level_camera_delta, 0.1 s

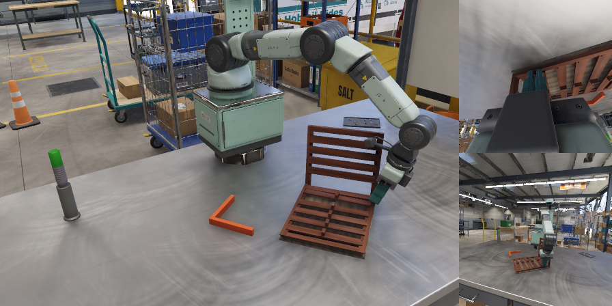R 372 613 917, -28 94 18, -55 0 -84, 6. Camera 656, -3 44 90, 100 6 0

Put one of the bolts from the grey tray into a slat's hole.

R497502500500500500497
